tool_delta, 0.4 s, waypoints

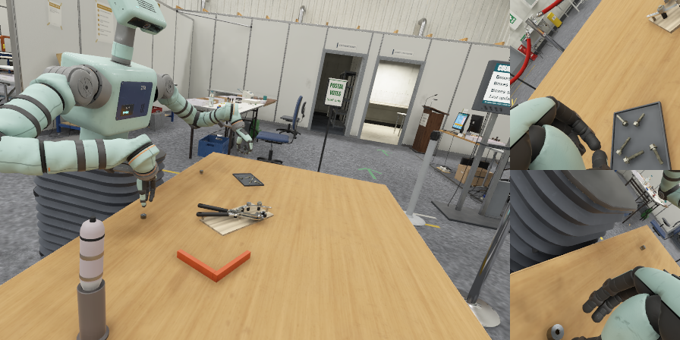R -272 389 792, 0 100 0, -2 0 100, 26, tips 13 20 105, 20 59 106, 5 59 105. L -6 337 1275, 0 100 0, -89 0 45, 0, tips 15 -32 90, 15 -47 91, 6 -37 62. Base. Camera 449, 4 30 95, 99 -14 0

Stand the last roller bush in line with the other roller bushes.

R506500505500500500501t500501501i500500500m500500500 L500500500t500500501i500500500m500500500 B500500500
